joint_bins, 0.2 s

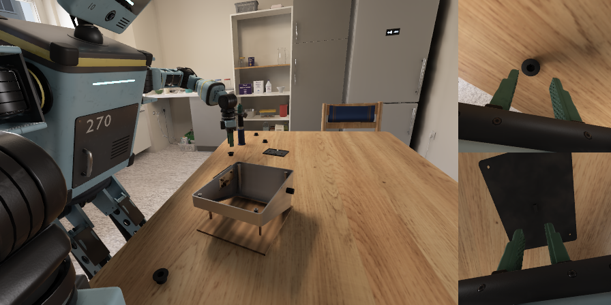R joints 114 71 -99 81 -89 82 -97, 499 -528 152, 0 0 -100, -95 -31 0, 30. L joints 106 89 -106 115 80 -69 52, 353 480 71, 0 0 -100, 42 -91 1, 46. Torso joints 433. Base. Camera 668 -590 419, -27 90 -34, 96 27 -7

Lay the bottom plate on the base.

126 128 128 128 128 126 128 70 128 128 128 128 128 128 128 106 128 128 128 128
